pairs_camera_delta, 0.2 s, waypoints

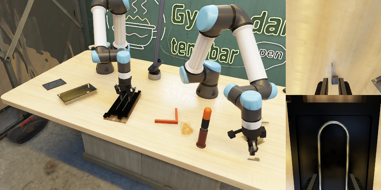R -109 14 1370, 0 84 54, 96 15 -23, 44. L 494 247 988, 25 83 49, 18 -54 82, 16. Camera 811, 0 -84 -54

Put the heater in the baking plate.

R: position x=+0 y=+3 z=+2 rotation rx=-0.2 ry=+0.0 rz=+0.0 grip=-14 | L: position x=+0 y=+0 z=+0
